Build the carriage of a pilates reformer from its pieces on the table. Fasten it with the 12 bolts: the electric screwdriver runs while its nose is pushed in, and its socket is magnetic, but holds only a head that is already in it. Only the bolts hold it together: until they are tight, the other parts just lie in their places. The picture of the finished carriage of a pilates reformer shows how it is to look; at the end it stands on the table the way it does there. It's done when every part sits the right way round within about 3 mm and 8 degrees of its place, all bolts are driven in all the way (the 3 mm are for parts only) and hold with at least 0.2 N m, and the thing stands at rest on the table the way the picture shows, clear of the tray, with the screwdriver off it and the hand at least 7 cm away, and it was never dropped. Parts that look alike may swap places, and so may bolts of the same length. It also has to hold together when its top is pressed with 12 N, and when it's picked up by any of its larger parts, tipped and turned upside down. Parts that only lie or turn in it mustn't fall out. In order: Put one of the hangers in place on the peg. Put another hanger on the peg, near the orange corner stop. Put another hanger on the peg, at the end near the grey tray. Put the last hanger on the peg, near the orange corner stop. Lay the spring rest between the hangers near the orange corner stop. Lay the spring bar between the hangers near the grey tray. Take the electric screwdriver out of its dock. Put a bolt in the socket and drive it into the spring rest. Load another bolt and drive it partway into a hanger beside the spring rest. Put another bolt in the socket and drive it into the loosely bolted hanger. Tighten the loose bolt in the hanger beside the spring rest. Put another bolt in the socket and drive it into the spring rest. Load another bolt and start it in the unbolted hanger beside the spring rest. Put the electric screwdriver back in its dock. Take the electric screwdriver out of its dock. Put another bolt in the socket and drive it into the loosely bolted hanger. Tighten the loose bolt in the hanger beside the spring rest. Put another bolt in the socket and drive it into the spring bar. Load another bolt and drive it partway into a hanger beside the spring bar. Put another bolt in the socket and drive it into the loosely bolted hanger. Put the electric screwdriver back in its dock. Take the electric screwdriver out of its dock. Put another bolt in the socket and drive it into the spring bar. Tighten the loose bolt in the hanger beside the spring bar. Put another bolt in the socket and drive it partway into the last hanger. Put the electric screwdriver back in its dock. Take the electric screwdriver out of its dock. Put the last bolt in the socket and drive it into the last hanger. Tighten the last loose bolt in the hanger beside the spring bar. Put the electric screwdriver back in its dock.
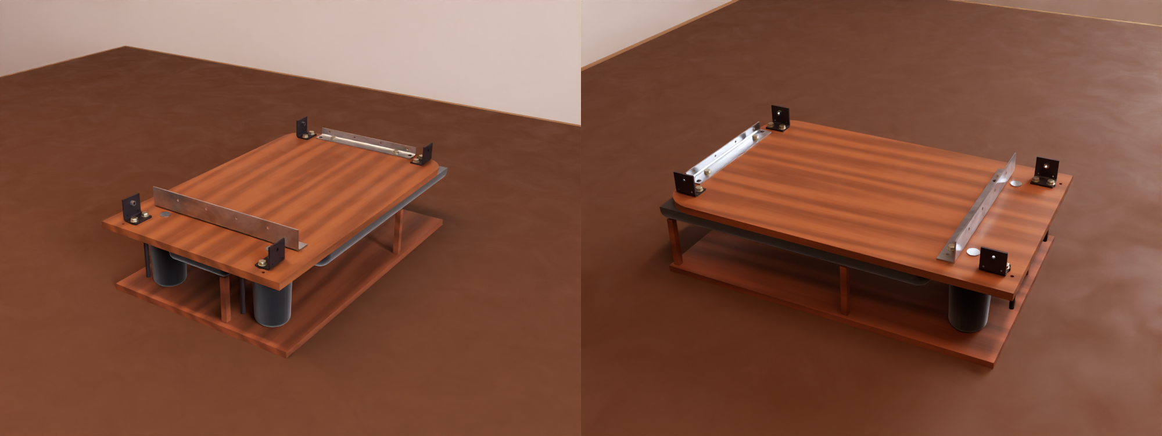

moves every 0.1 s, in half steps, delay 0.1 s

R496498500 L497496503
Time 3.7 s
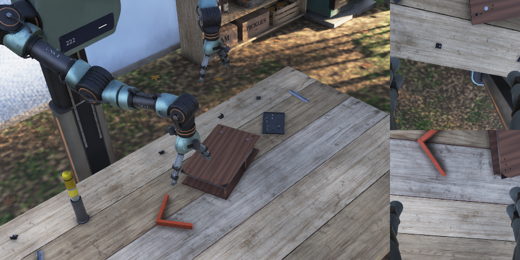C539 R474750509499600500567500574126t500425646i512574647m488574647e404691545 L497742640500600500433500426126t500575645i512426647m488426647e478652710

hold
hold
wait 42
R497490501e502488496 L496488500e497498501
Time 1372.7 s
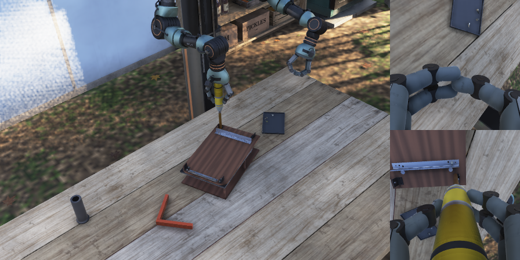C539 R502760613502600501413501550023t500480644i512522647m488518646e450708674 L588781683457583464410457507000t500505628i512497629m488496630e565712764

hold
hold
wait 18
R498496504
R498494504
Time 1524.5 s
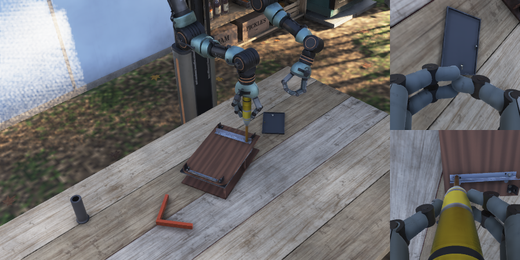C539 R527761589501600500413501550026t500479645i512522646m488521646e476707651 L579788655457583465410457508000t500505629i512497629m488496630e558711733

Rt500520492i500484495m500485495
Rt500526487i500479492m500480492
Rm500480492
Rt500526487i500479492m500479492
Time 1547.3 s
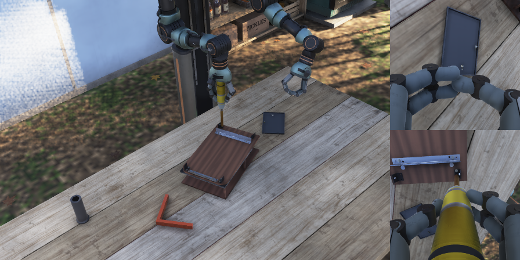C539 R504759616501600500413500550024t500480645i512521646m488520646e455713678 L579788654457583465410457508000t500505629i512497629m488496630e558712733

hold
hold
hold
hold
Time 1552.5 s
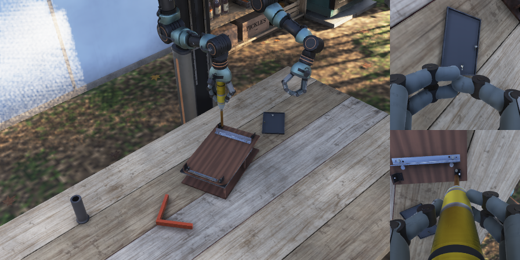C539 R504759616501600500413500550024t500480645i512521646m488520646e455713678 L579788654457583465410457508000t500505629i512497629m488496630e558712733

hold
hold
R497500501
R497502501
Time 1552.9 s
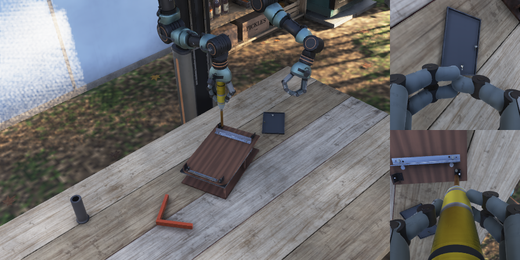C539 R504759616501600500413500550024t500480645i512521646m488520646e455713678 L579788654457583465410457508000t500505629i512497629m488496630e558712733

R499506502
R499508502
R497508501
hold
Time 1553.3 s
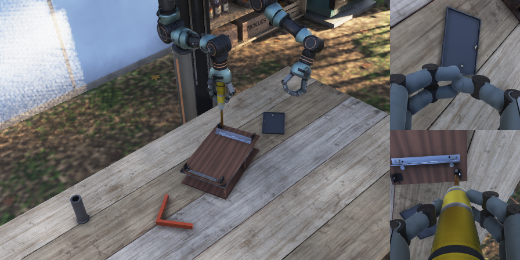C539 R504760616501600500413500550024t500480645i512521646m488520646e455713678 L579788655457583465410457508000t500505629i512497629m488496630e558711733

R497506501
hold
hold
R499506502
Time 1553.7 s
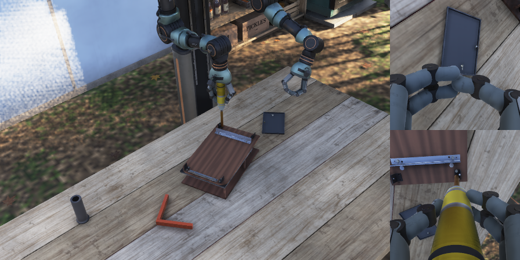C539 R504761616501600500413501550024t500480645i512521646m488520646e455713678 L579788654457583465410457508000t500505629i512497629m488496630e558711733

R499508502
R497508501
R497508501
R497510501
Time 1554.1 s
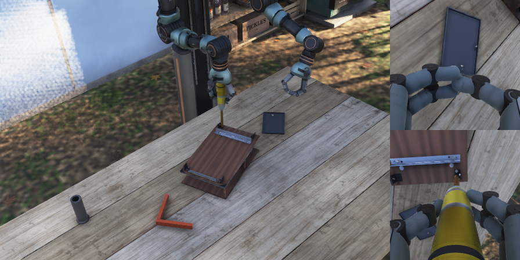C539 R504761616501600500413501550024t500480645i512521646m488520646e455713678 L579788655457583465410457508000t500505629i512497629m488496630e558711733

R497512501
R497514501
R497516501
hold
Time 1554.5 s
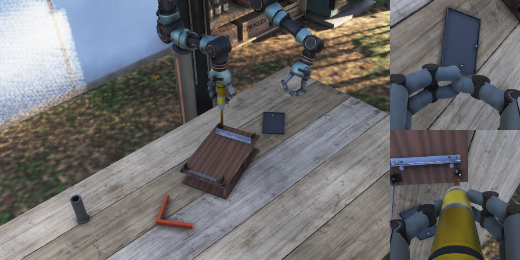C539 R504761616501600500413501550024t500480645i512521646m488520646e455713677 L579788655457583465410457508000t500505629i512497629m488496630e558711733

R497518501
hold
hold
hold
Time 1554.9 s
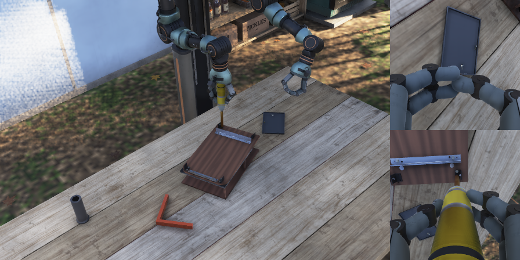C539 R504761616501600500413501550024t500480645i512521646m488520646e455713677 L579787655457583465410457508000t500505629i512497629m488496630e558711733

hold
hold
hold
hold
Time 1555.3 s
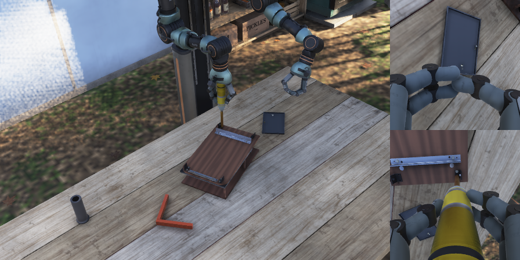C539 R504761616501600500413500550024t500480645i512521646m488520646e455713677 L579788655457583465410457508000t500505629i512497629m488496630e558711733

hold
hold
R497514503
R497510503
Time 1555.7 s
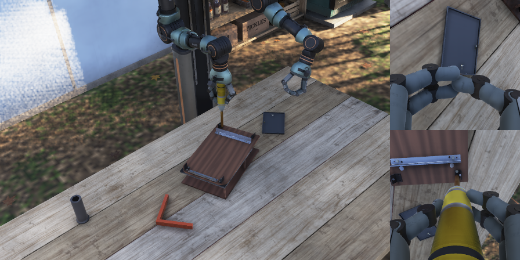C539 R504761616501600500413500550024t500480645i512521646m488520646e455713677 L579787655457583465410457508000t500505629i512497629m488496630e558711733

R497506501
R497502501
R497498501
R497494503
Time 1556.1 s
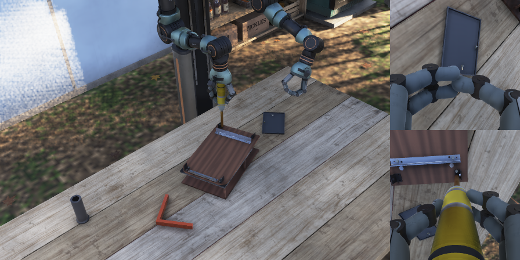C539 R504761616501600501413500550024t500480645i512521646m488520646e455713678 L579788654457583465410456508000t500505629i512497629m488496630e558712733

hold
hold
hold
hold
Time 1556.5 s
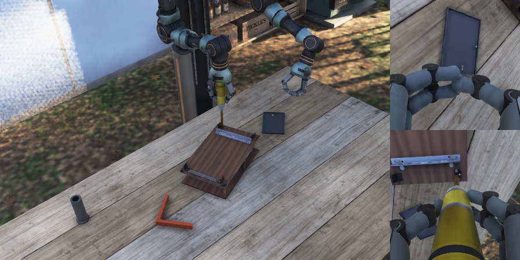C539 R504760616501600500413501550024t500480645i512521646m488520646e455713678 L579788654457583465410457508000t500505629i512497629m488496630e558712733

hold
hold
hold
hold
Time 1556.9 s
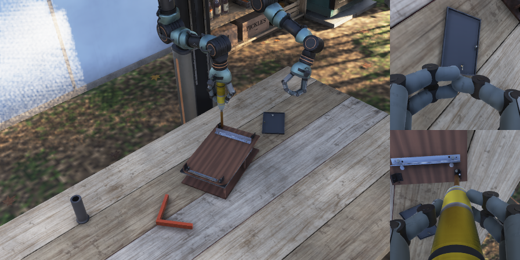C539 R504760616501600500413501550024t500480645i512521646m488520646e455713678 L579788654457583465410457508000t500505629i512497629m488496630e558712733

R497498501
R497490501
R499484502
R499480502
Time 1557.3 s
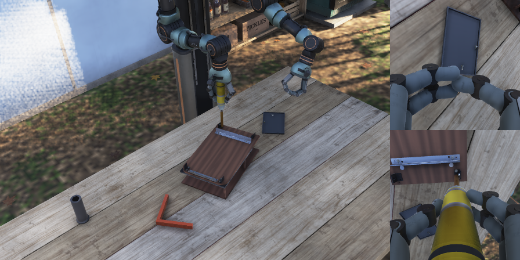C539 R504760616501600500413501550024t500480645i512521646m488520646e455713678 L579788654457583465410456508000t500505629i512497629m488496630e558712733

R499476502
R500468500
R500462500
R499460502
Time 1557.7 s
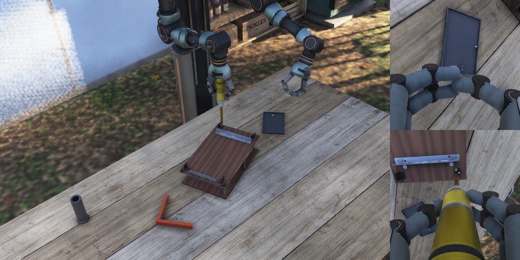C539 R504754616501600500413501550024t500480645i512521646m488520646e456713677 L579788654457583465410457508000t500505629i512497629m488496630e557712733

R499470502
R499484502
hold
hold
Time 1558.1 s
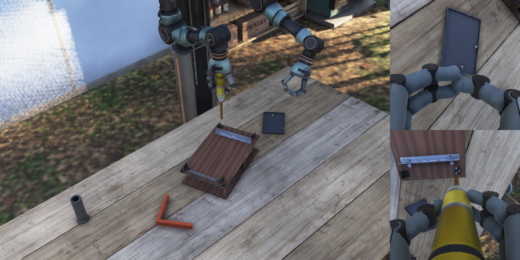C539 R504750616501600500413500550024t500480645i512521646m488520646e457713677 L579788654457583465410457508000t500505629i512497629m488496630e557712733

hold
hold
R499496502
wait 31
L500500504502498501500
L507502516509492499500t500501500i500498500m500499500
L516508528520482498500t500504501i500495501m500495501
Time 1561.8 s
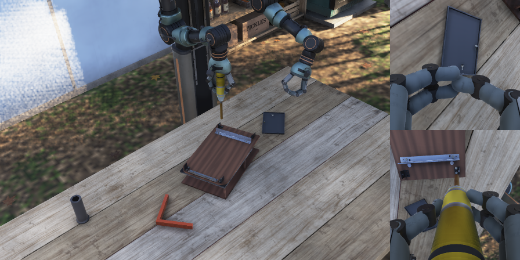C539 R504750616501600501413500550024t500480645i512521646m488520646e457713676 L579788656458584466410456505000t500505629i512497629m488496630e558712733

L527516546532472496500t500506501i500493501m500493500
L535522558539464494500t500506501i500494501m500494500
L541524564542458492500
L545520564541456489500
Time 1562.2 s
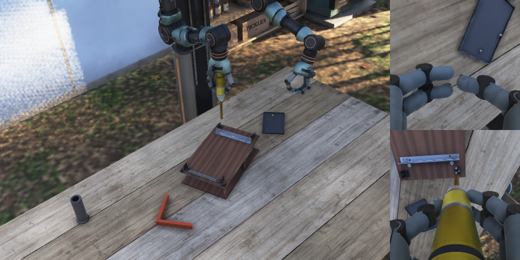C539 R504750616501600500413500550024t500480645i512521646m488520646e457713676 L587793667468593481412464470005t500512630i512490631m488490630e558712736

L546518567540454486500
L543516568539454484500
L542514567536454480500
L542512567533454479500
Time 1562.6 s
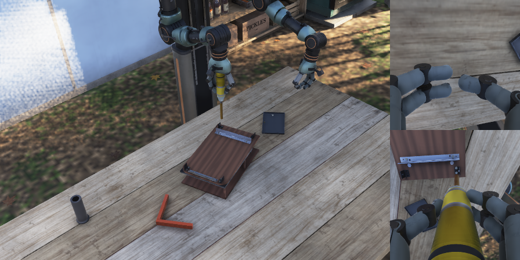C539 R504750616501600501413500550024t500480645i512521646m488520646e457713676 L597797682483599500426488434006t500513630i512489631m488489630e559712739

L543510568531454478500
L542508561527458477500
L533508546519468480500
L518506529512480487500
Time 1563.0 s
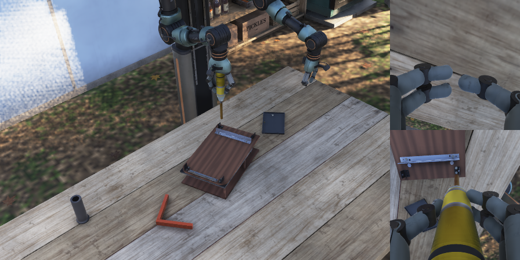C539 R504750616501600500413500550024t500480645i512521646m488520646e457713676 L607799694497599516450512414006t500513630i512489631m488489630e561712741

L507502516507490494500
hold
hold
hold
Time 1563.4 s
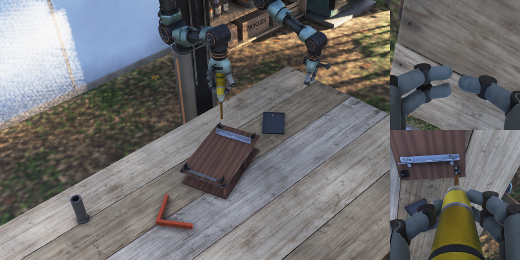C539 R504750616501600500413500550024t500480645i512521646m488520646e457713676 L608800696498598519454516412006t500513630i512489631m488489630e561712741

hold
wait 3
B500497500
L499498502 B500488500
B500476500
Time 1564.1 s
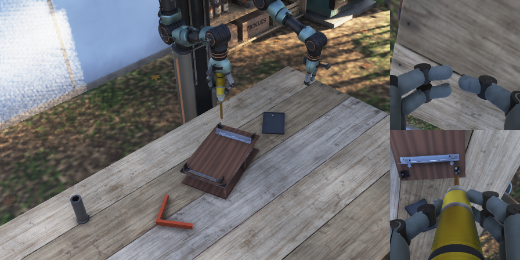C539 R503749615500600500413500550024t500480645i512521646m488520646e455713675 L607800695498598518454515413006t500513630i512489631m488489630e559712739

B500464500
L490494494 B500453500
B500445500
B500441499
